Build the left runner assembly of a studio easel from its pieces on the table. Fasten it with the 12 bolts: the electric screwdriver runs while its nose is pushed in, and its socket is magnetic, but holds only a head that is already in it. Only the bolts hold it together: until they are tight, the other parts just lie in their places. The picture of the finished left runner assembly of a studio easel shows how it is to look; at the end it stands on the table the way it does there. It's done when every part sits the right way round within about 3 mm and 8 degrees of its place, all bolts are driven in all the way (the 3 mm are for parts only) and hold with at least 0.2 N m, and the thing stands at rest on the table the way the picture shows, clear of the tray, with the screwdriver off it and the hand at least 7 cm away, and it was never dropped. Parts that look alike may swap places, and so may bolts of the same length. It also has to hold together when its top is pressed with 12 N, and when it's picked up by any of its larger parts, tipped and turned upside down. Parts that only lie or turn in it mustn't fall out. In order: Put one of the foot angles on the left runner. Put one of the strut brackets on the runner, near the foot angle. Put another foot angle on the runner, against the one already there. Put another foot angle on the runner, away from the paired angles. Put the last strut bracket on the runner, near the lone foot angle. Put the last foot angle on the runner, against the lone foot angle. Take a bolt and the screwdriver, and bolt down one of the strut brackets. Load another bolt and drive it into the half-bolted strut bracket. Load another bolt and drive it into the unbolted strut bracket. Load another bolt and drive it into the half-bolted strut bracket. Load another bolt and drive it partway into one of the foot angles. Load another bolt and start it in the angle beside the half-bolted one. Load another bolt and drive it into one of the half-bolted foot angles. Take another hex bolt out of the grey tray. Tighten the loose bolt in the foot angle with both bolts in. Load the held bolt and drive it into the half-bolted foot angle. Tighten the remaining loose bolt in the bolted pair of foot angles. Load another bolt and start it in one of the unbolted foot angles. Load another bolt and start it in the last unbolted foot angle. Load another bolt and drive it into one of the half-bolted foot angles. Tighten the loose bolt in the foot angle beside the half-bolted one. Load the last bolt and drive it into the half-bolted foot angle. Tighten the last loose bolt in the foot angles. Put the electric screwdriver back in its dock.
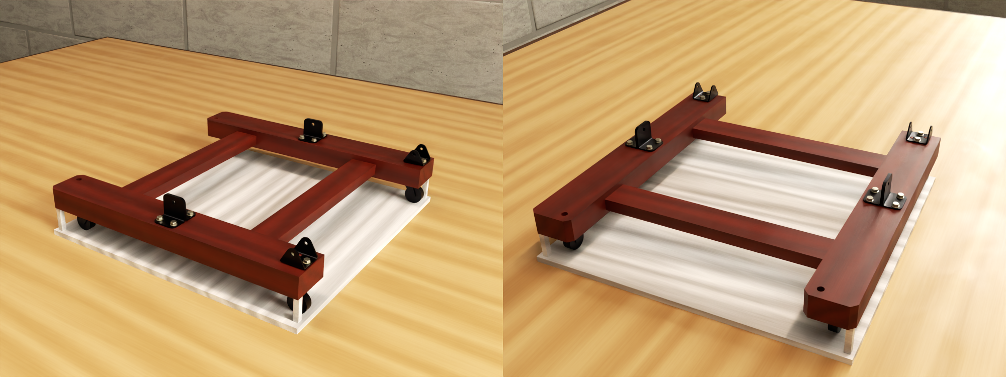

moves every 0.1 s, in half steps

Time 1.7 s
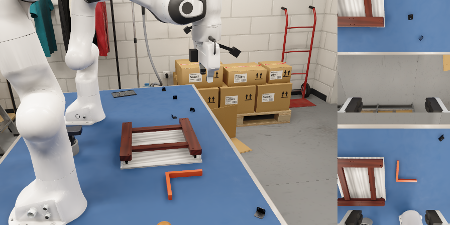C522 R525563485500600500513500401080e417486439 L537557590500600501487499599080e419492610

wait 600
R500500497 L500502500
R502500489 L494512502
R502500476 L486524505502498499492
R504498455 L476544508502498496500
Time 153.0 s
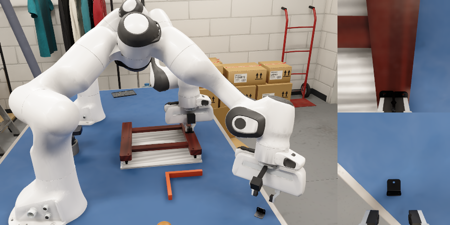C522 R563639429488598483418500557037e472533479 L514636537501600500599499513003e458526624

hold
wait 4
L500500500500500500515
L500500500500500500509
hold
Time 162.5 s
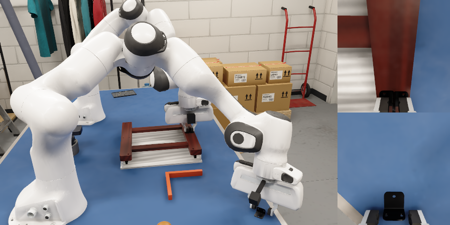C522 R562650428488598483418500557037e475540479 L514636537501600500599499513012e458526624

hold
hold
hold
hold
R500500500500500500496
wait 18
R498494501 L500494500
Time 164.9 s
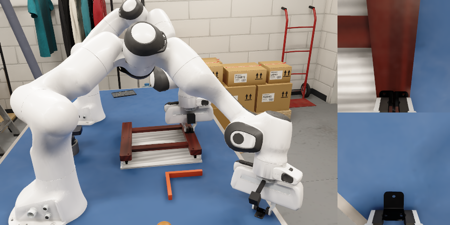C522 R562650428488598483418500557025e475540479 L514636537501600500599499513012e458526624

R496484505502498499500 L498486501
R491470514506488501500 L500474500
R486460525511474504500 L500468500
R478458541518456507500 L498470501497494500500
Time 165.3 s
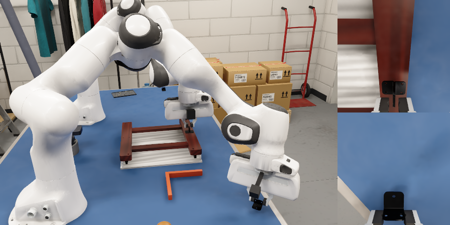C522 R560643432489598487410496544025e472534478 L514630537501600499599499513012e456524624

R467460557523442508500 L496476505493486500500
R461464569526432505500 L493474510484472502500
R461468571530428503500e463436477 L490466513474458502500
R461472571528426501500 L488456521468444504500
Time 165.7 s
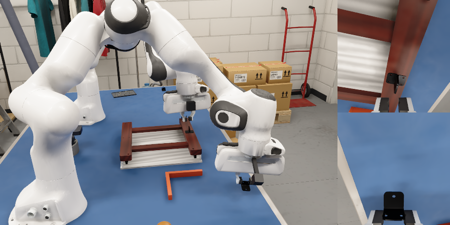C522 R553637445489599499401489499025e465519474 L512625539502599489595502532012e452519630

R460474574529426499500 L486450525462436509500e459476565
R460472577529426496500 L486446528460436513500
R459472575530428493500 L486446528459436518500
R459472575530428490500 L485444526457438522500
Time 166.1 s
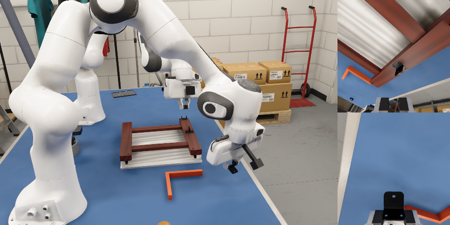C522 R544631461489598514417498445025e457508467 L509613544505593463569524568012e442514643

R460472577530428487500 L486444528457440526500
R461472576531430485500 L484444529457444532500e457524586
R462472573531430482500 L483442527456446535500
R460472574531430477500 L483448525456450535500
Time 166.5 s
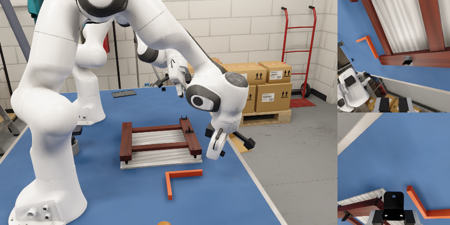C522 R535625479489594531465526410025e451501461 L505600551509576436522561576012e432516659

R460472574529432476500 L482454513461456534500
R459474575529432471500 L486468501470468530500
R457474576529434469500 L489484486478480521500
R457474576531434467500 L496498481488490511500
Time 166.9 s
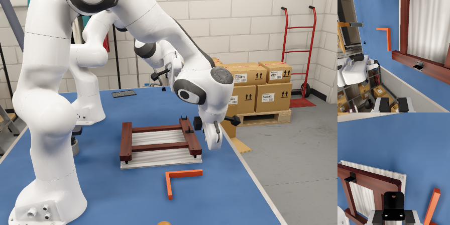C522 R526619495490588546519547414025e445496456 L503594550511564424493577564012e428522668

R460474577529436466500 L499506481495498504500
R460472574529438461500 L500504487
R460472574529438459500
R460470574530440456500 L499500498500500500500
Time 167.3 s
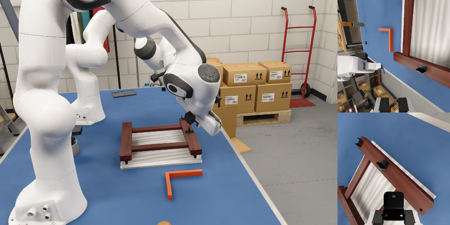C522 R517613512490580559569548446025e441494455 L503595548510563423492577563012e430523668

R459470575530442456500
R460468577529444451500
R460472574528446450500
R461476569527450453500
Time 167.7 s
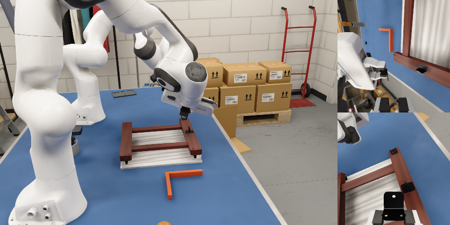C522 R509607528491571570597524489025e437492455 L503595548510563423492577563012e430523668

R464478562526456454500
R473484547521466465500
R482488533513478478500
R493496515507490490500
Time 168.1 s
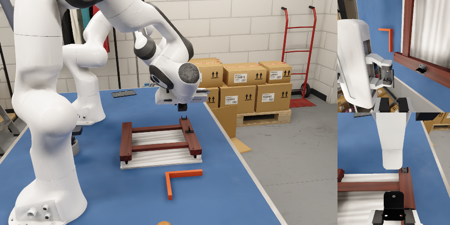C522 R503604537490563577599501513025e435492456 L503595548510563423492577563012e430523668

R498498507
hold
hold
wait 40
L501504494
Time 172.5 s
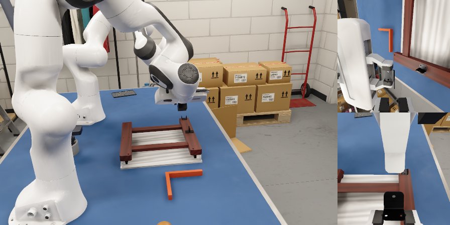C522 R503604537490563577599500513025e435492456 L503595548510563423492577563012e430523668

L502508489
L502518479
L503528470500498503500
L503530468
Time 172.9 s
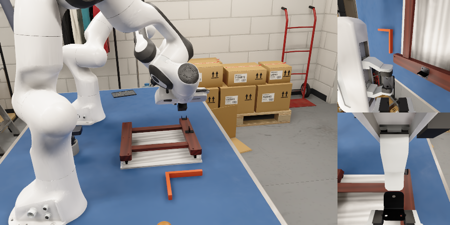C522 R504604537490563577599500513025e435492456 L503599544510563423492578563012e435524664

L504524472
L503516480
L500508490
L500504497
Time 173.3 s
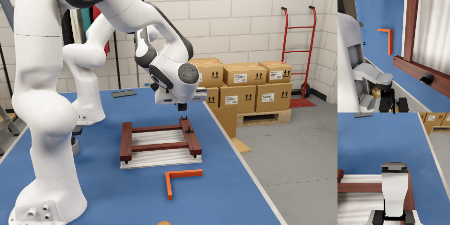C522 R503604537490563577599500513025e435492456 L504603540510563423491578562012e440525660

hold
hold
hold
R500500500 L500500500500500500488
hold
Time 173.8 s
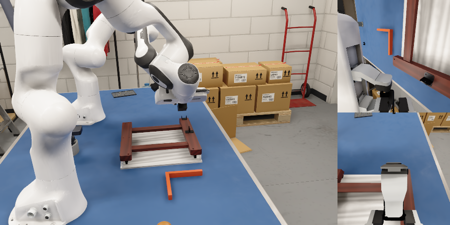C522 R504604537490563577599500513025e435492456 L503603539510563423491578563012e440525660

hold
hold
hold
R500500500499500498500
hold
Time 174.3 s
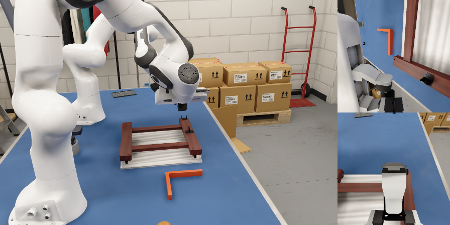C522 R504604537490563577599500513025e435492456 L503603539510563423491578562001e440525660

hold
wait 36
R500500500500500500516
hold
hold
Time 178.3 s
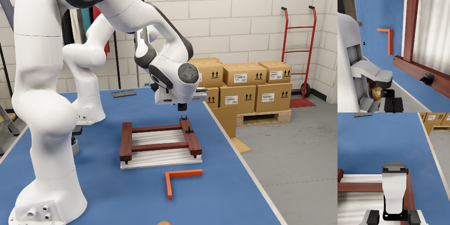C522 R503604537490563577599500513036e435492456 L503603539510563423491578562001e440525660

hold
R500498497
R501492492
R503484483
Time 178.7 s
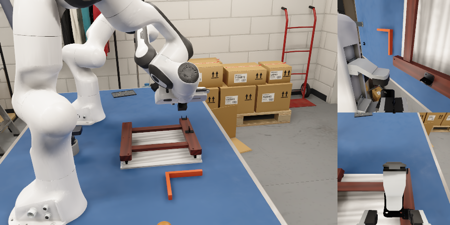C522 R504603536490563577599500513041e435492455 L503603539510563423491578563001e440525660

R505476474
R508474467
R506482468
R505490466498500501500 L498498501
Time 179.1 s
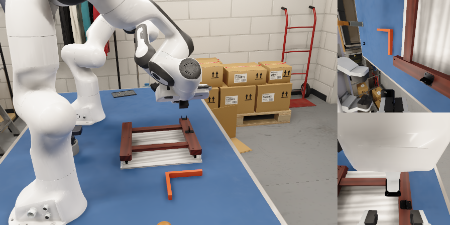C522 R505598529490563577599500513041e431490451 L503603539510563423491578562001e440525660

R507498455494502502500 L494496505502502499500
R512504439490504503500 L484496509506506495500
R515512422485504503500 L466498511513514488500
R519518409484504505503 L448504506522524479500
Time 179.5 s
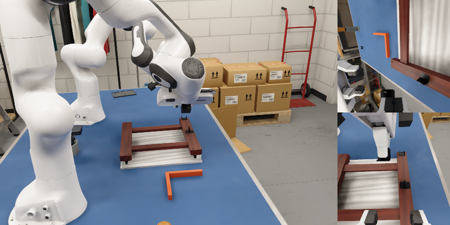C522 R507600515491569572599503510041e429489446 L498602541509568427501573568001e437521660

R520520403484506505500 L431516494532536469500
R519522401484506505500 L419528485538546464500
R519522401484506502495 L415532479541552465500
R519524401482506503500 L415534479541554467500
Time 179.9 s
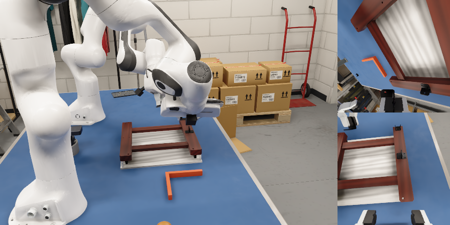C522 R511604494492577564600506505040e429488442 L481608538507584445542547577001e430506646

R519524401482506503500 L415538473541558472500e477450412
R519524401482508503500 L418540473542560476500
R519524404482508503500 L421538477540562480500
R521524405482506503500 L419538478538564484500
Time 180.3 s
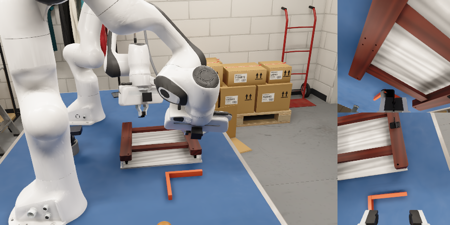C522 R515609475493583555600509499039e430488439 L466615533504594467576518562001e426496628

R523526403484508502500 L419538478539564489500
R522526402484508502503 L422536478537562493500
R520526403484508502500 L433534483530554497500
R520524403484508502500 L448532486524542499500
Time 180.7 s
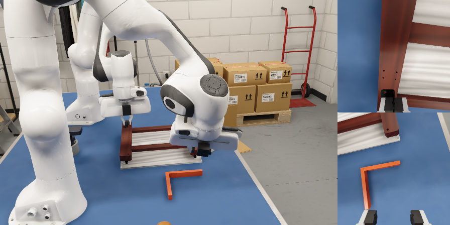C522 R520615452495589545599510492042e435489438 L448624529501600494598500521001e426495615

R520524403484508502494 L467524492516526501500
R520524403481508501500e531510505 L482516496507512500500
R520524403483508500500 L493508498
R522522402483508500500 L499502498500500500500
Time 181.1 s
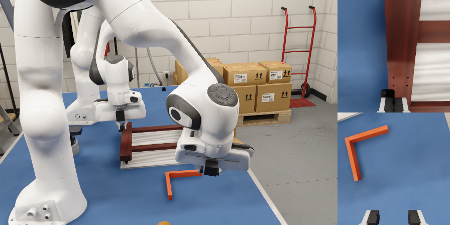C522 R524619431496594534598510485036e441491438 L445628528501600500599499512001e428497611

R521524400483508500500
R522524402483508500500 L500500500
R522524402483508500500
R519524401484510499500
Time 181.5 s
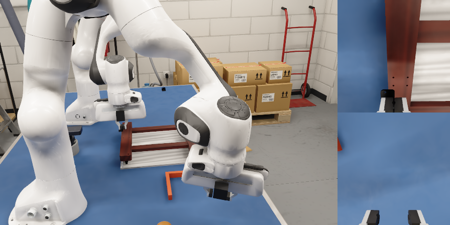C522 R528625410497597523597508478036e450496437 L445627528501600500599499512001e429497611

R519522401484510499500e545528504
R520524403484508499500
R521524405483508497500
R521524400483510497500
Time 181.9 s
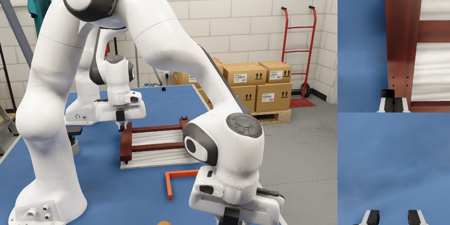C522 R532630389499599512596505471036e460502437 L445627528501600500599499512001e429497611

R522524402483508497500
R520526406484508499500
R516530421486508498500
R512530439489506498500e536538491
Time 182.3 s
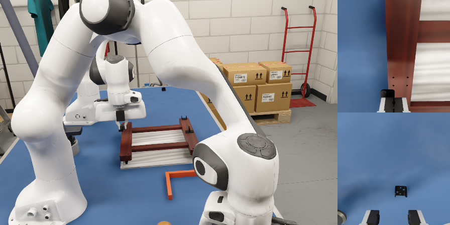C522 R536635370499600502594501465036e470510433 L445627528501600500599499512001e429497611

R508526464
R504516482496502498500
R502508493
hold
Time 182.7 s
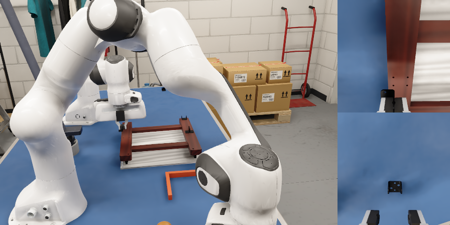C522 R537638366500600500593500464036e473515432 L445627528501600500599499512001e429497611

hold
hold
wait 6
L500504500
L500510500
